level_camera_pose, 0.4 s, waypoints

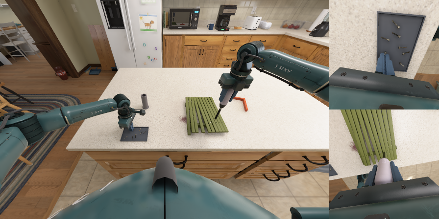R 293 335 409, -1 100 1, 100 1 1, 33. L -196 538 379, 0 100 0, -16 0 -99, 2. Base. Head 0 45. Camera 553, 0 71 71, 100 0 0
R573584352499600501600501501033 L451635345500600500484500401002 B500500500 E500500

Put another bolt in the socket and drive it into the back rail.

R566582351499600500600501501000 L451633345500600500484500401017 E499500
